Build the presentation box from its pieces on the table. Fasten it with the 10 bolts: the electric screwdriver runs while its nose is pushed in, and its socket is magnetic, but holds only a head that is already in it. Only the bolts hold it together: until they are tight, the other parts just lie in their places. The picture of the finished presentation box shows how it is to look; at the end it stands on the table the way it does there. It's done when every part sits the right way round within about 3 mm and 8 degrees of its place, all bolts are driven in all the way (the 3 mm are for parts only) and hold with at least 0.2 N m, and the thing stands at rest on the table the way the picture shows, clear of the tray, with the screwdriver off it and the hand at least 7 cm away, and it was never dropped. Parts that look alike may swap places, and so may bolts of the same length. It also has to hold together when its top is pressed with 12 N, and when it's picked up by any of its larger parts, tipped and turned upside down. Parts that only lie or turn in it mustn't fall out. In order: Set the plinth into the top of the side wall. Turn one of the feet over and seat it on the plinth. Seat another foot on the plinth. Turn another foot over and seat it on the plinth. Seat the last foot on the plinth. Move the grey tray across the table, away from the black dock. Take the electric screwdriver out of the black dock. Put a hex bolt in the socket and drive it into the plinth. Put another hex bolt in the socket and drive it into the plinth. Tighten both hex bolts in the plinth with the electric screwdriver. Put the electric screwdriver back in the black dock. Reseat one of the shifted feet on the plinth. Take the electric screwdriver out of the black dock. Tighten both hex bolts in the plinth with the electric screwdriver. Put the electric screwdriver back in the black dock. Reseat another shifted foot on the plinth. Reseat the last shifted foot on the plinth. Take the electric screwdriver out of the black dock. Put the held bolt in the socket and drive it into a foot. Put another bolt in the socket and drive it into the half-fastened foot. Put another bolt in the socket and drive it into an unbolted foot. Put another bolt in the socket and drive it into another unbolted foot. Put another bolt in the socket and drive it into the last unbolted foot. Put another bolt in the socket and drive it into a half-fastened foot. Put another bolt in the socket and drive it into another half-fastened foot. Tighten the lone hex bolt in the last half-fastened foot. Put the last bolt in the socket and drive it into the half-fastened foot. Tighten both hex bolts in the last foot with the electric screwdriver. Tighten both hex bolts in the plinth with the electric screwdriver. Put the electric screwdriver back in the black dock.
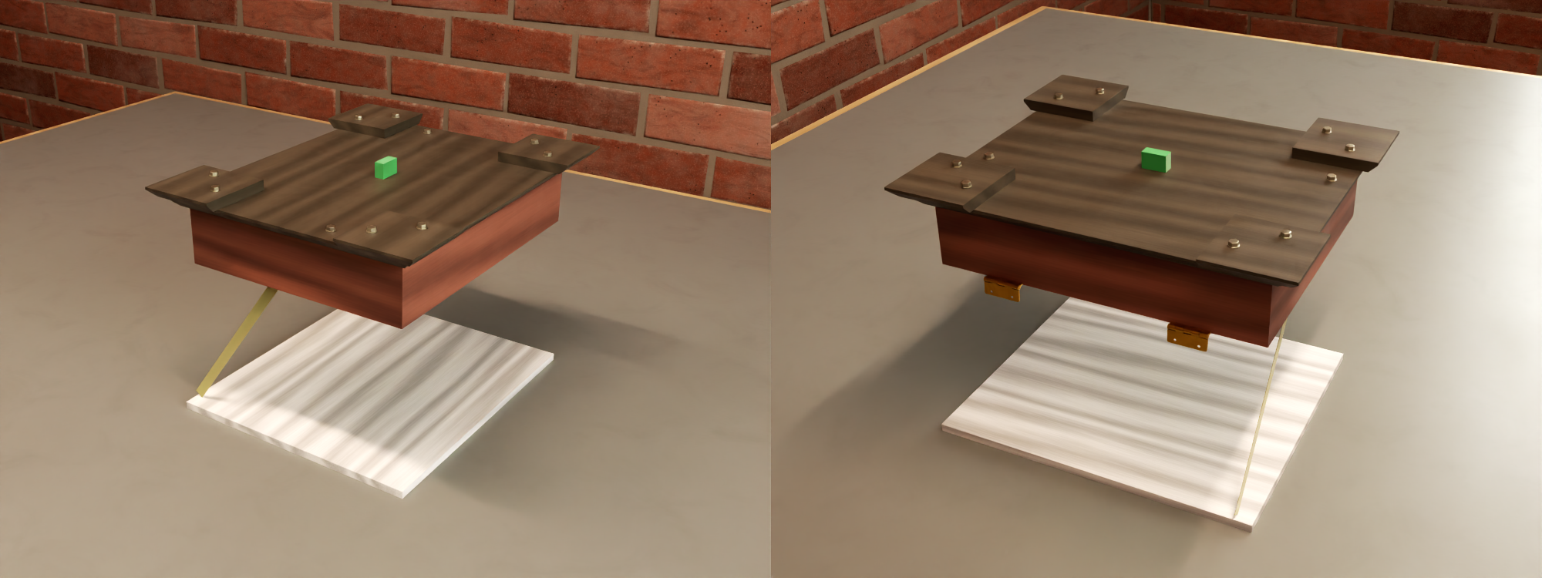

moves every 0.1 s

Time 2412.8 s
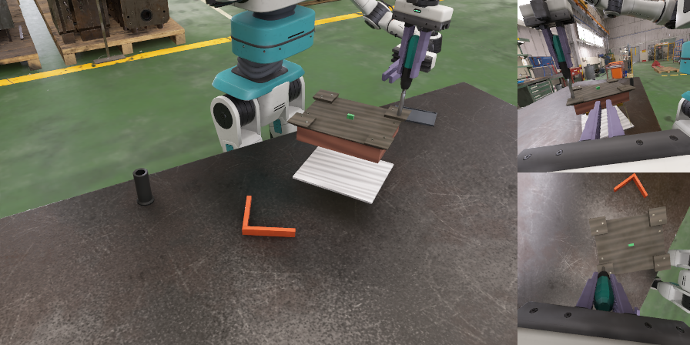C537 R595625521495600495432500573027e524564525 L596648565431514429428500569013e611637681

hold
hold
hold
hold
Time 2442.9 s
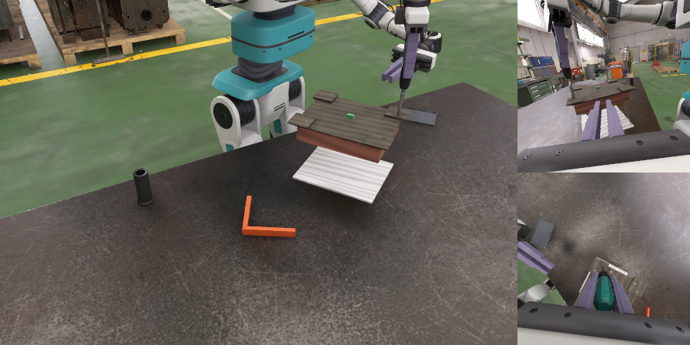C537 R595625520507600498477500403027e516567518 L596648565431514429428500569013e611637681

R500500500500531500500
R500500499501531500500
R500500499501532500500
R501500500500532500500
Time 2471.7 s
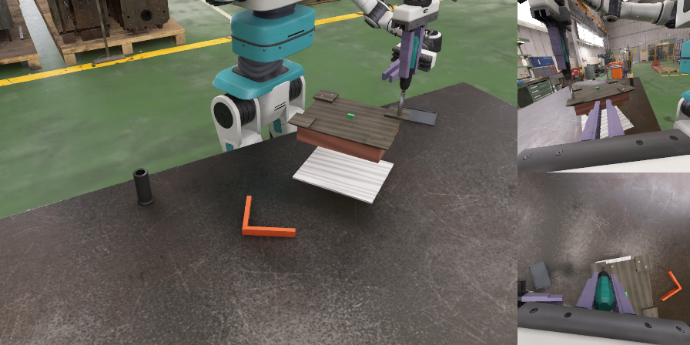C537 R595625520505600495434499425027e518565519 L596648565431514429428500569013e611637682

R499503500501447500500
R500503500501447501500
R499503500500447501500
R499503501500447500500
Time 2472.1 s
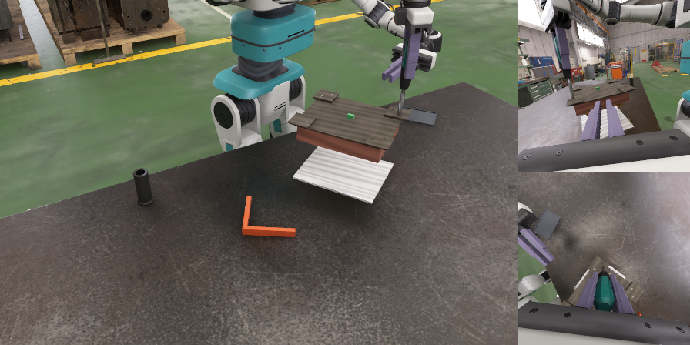C537 R596625520507600500508499400027e516568517 L596648565431514429428500569013e611637682

R499503500500447500500
R499503500500447501500
R499503500500446501500
R499503500500446500500
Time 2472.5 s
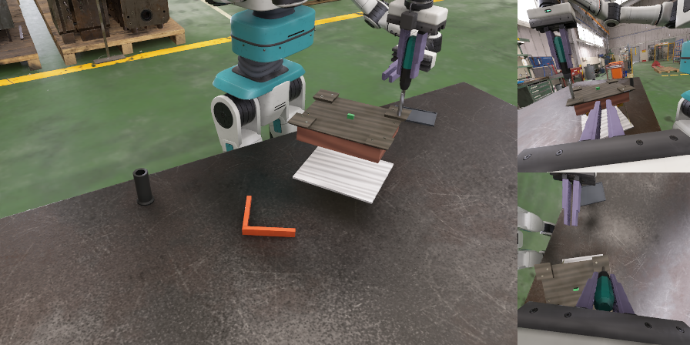C537 R596625520505600505578499437027e518570518 L596648565431514429428500569013e611637682

R499503499500447500500
R500503499500447501500
R500502499499447501500
R500502500499447500500
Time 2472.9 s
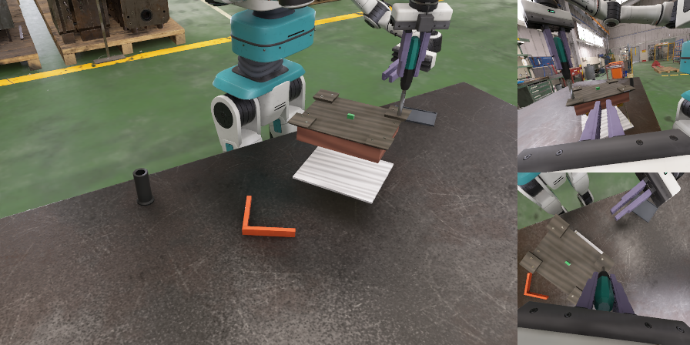C537 R596625520499600507599500512027e522571521 L596648565431514429428500569013e611637682

R500502499500447500500
R500502499500447500500
R500502499499447500500
R500502500499456500500
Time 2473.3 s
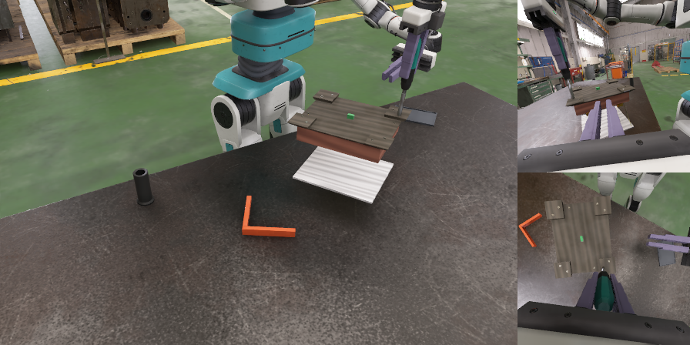C537 R596625521495600504560500580027e525571524 L596648565431514429428500569013e611637682

R500502499500478500500
R500502499500494500500
hold
hold
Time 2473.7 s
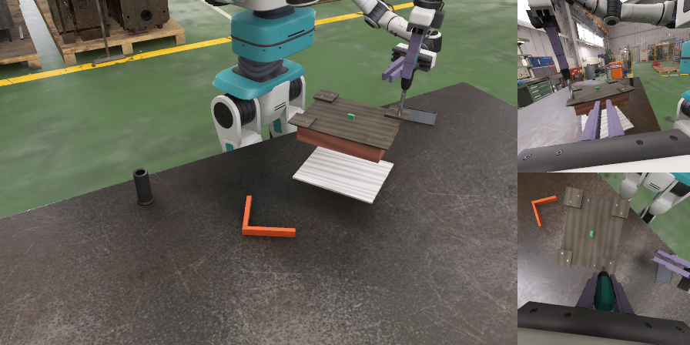C537 R596625521494600503543500590027e526571524 L596648565431514429428500569013e611637682

hold
R500501499
R499500499
R499499500
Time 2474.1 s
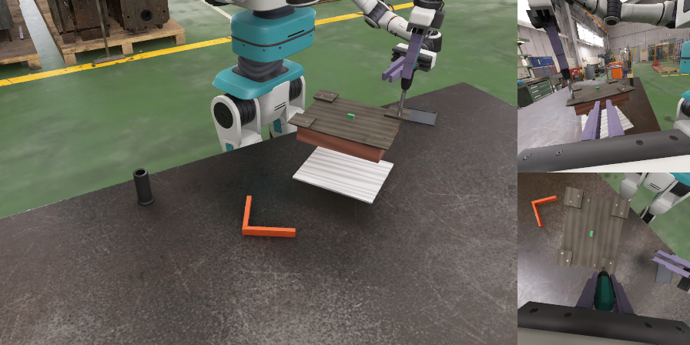C537 R595625521494600503543500590027e525571524 L596648565431514429428500569013e611637682

hold
hold
hold
hold
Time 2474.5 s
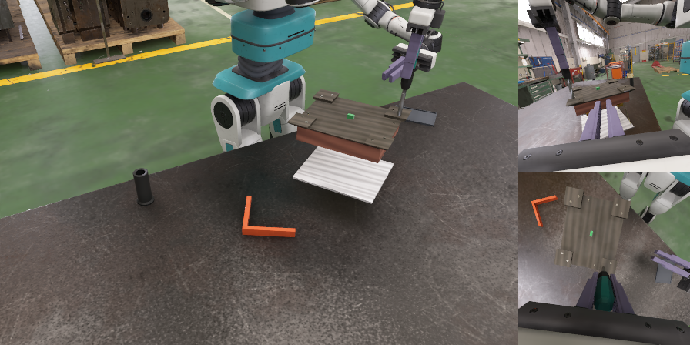C537 R595625521494600503543500590027e525571524 L596648565431514429428500569013e611637682

hold
hold
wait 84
R500498500
R500497499
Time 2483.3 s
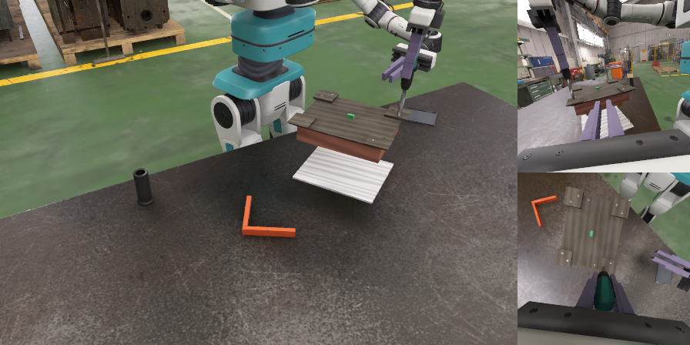C537 R595625520494600503543500590027e525571524 L596648565431514429428500569013e611637682

R500494500
R500491501 L500499500
R501489503500499500500
R502494506500497500500
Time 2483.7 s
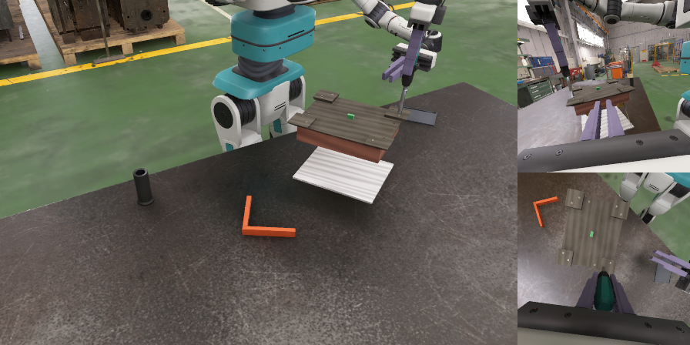C537 R596622521494600503543500590027e526569525 L596647565431514429428500569013e611637681

R502498510500495500500
R501500515500493500500
R501500516500493500500
R500501510
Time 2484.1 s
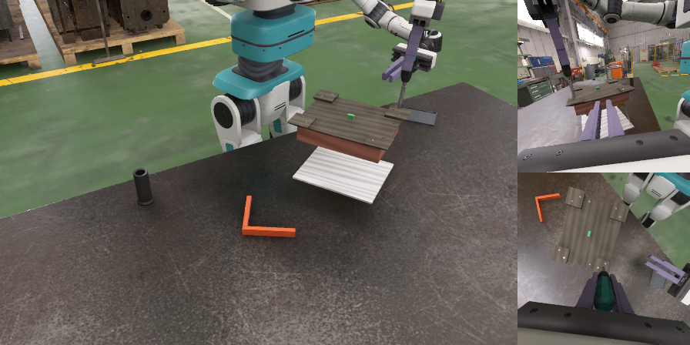C537 R596622526494600502534500594027e527569525 L596648565431514429428500569013e611637681

R500501503
R500501500
R500501501
R500501501500499500500
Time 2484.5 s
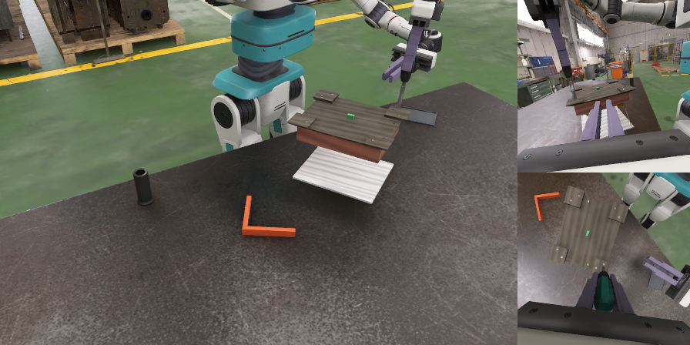C537 R596623527494600502534500594027e527570525 L596648565431514429428500569013e611637681

hold
R500500500
hold
hold
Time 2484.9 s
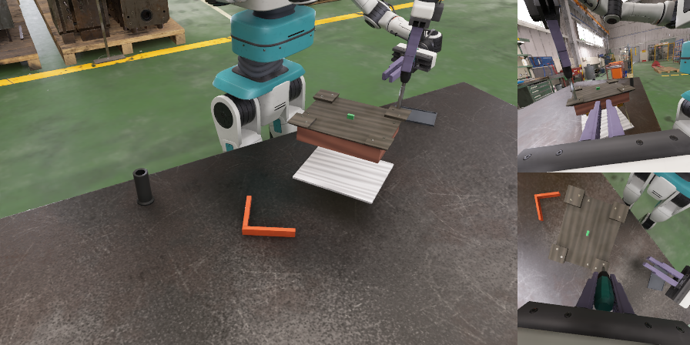C537 R596623527494600502533500594027e527570525 L596648565431514429428500569013e611637681

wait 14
R499500500
R498500501
R497500501
R496500501e496497497
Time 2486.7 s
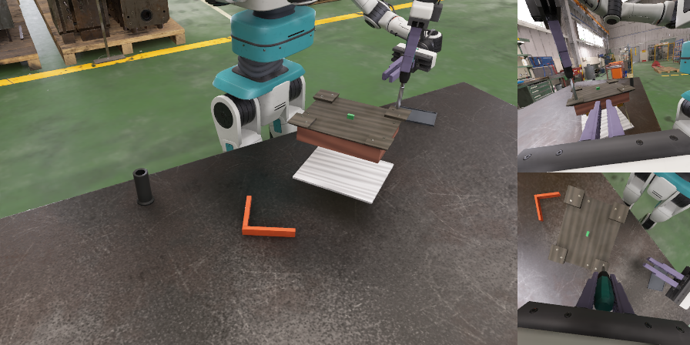C537 R596624528494600502533500594027e526570525 L596648565431514429428500569013e611637681

R495500501
R495500501
hold
R498499501
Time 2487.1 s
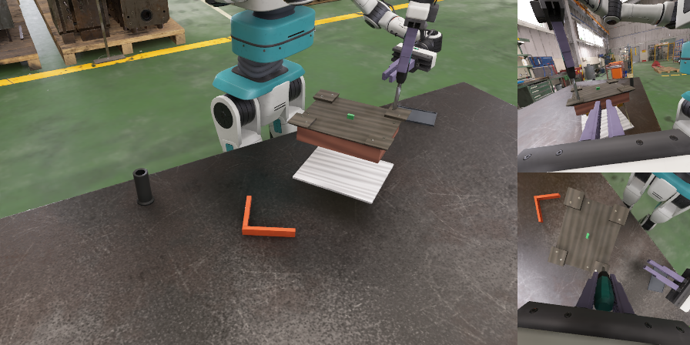C537 R594624528494600502533500594027e524570523 L596648565431514429428500569013e611637681

R499499501
hold
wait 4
R500500500
R500501500500503500500
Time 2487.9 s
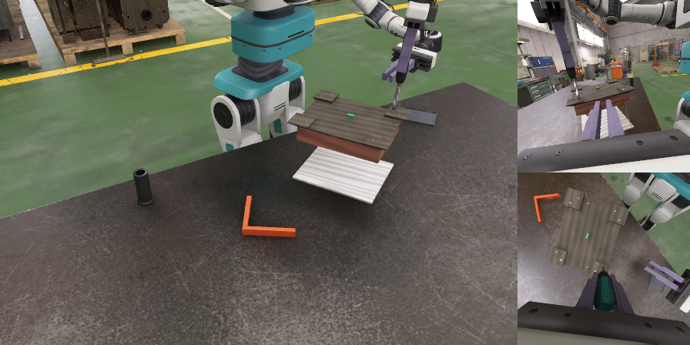C537 R594624528494600502534500594027e524570523 L596648565431514429428500569013e611637681

R500502500500514500500
R500502500500526500500
R500502500500532500500
R499502500500533500500
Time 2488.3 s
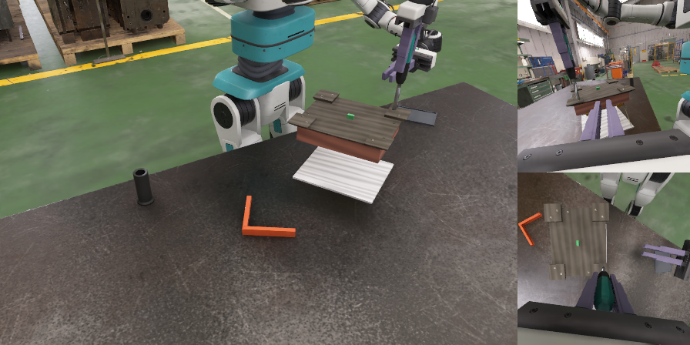C537 R594624528495600504567500574027e523570522 L596648565431514429428500569013e611637681

R499502500501533500500
R499501500501533500500
R499501500501533501500
R499501499500533501500
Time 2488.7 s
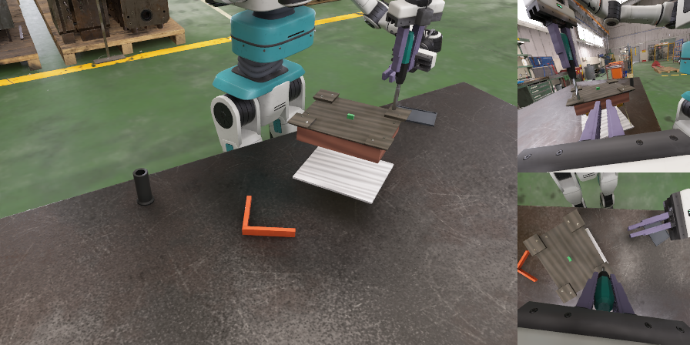C537 R594624528498600507595500532027e521570520 L596648565431514429428500569013e611637681

R500501499500533500500
R500502499500533500500
R501502500500532500500
R501502501500532500500
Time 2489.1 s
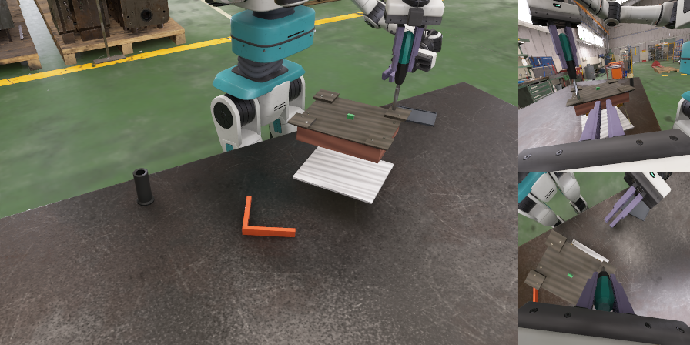C537 R594625527501600506598500482027e519569519 L596648565431514429428500569013e611637681

R501502501500533500500
R500502501500533500500
R499502501501533500500e493496496
R499501501501533499500
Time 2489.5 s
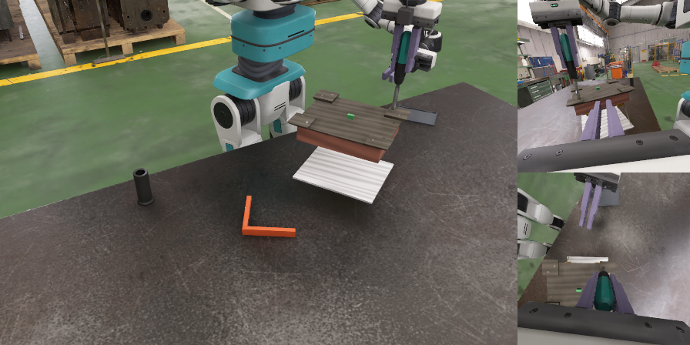C537 R593625527504600505577500436027e517568517 L596647565431514429428500569013e611637681

R500502500500532500500
R501502500500532500500
R501501500500533500500
R501501500500533500500
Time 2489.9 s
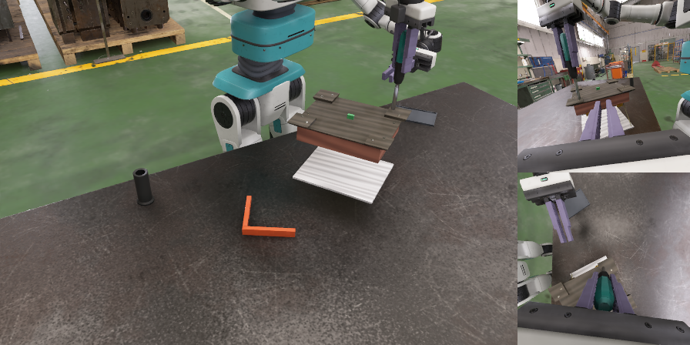C537 R593625528506600502537500407027e515566517 L596648565431514429428500569013e611637681

R501501500500533499500
R502502500500533499500
R501502500500532500500
R500501501500532500500
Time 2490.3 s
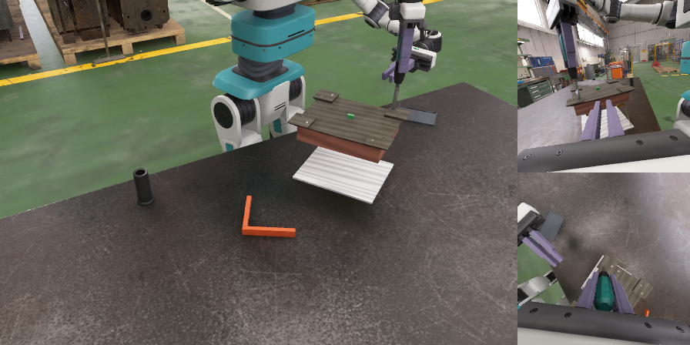C537 R593625528506600499487500401027e515565517 L596648565431514429428500569013e611637681

R500501501500533500500
R500501500500533500500
R500501500500533500500
R500501499500533500500e501494503
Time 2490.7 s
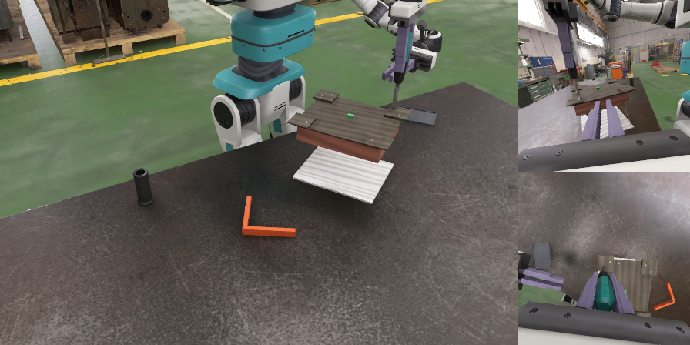C537 R593625528505600495440500420027e516563518 L596648565431514429428500569013e611637681

R500501499500532500500
R500500499500532500500
R500499499500533500500
R501498499500533500500
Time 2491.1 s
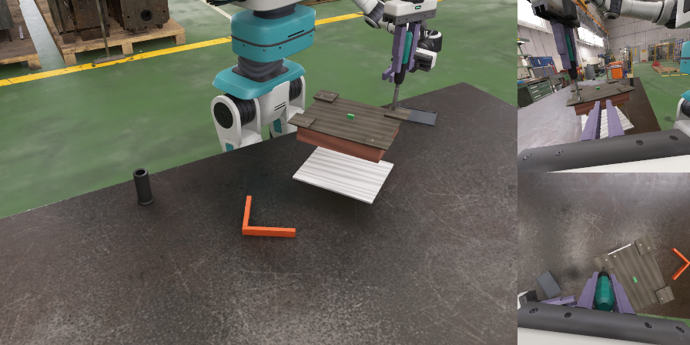C537 R593625527502600494409500459027e517562520 L596648565431514429428500569013e611637681

R501498500499533500500
R500498501499533500500
R500498501499532499500
R499498501500532499500
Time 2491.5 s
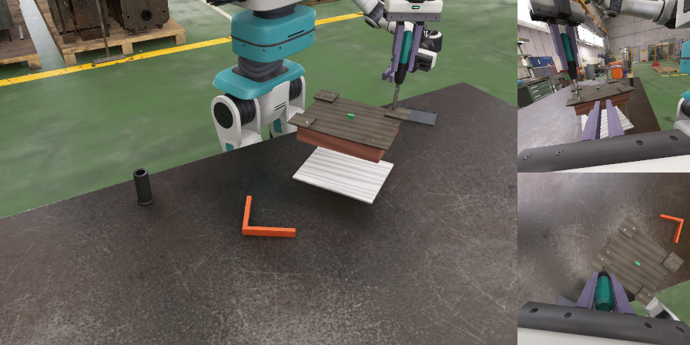C537 R593625528499600493400500507027e520560522 L596648565431514429428500569013e611637681

R500498500500533499500
R500499499500533500500
R500499500500533500500
R500499501499530500500
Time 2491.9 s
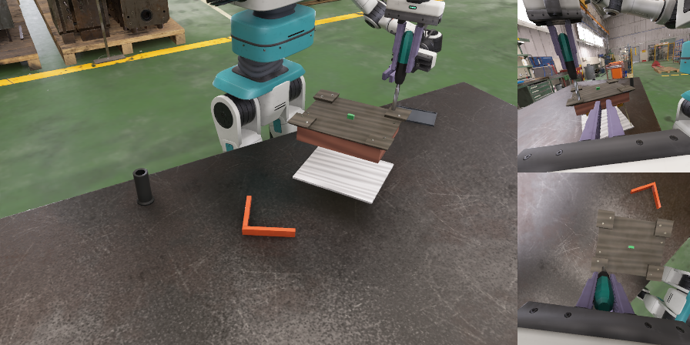C537 R593625528496600494416500555027e521560524 L596648565431514429428500569013e611637681

R500499500499518500500
R500499500500507499500
hold
hold
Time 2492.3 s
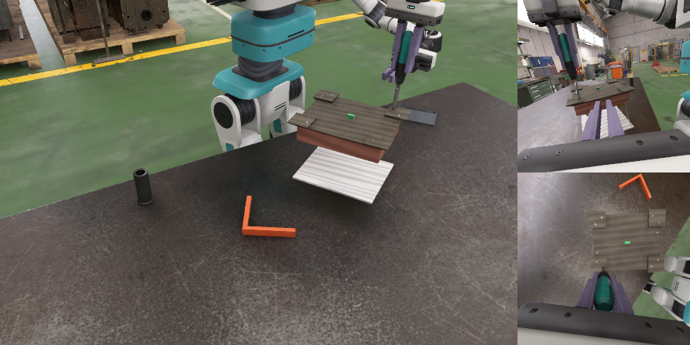C537 R593625528496600495423500564027e522559524 L596648565431514429428500569013e611637681

hold
hold
hold
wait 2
R500499500500493500500
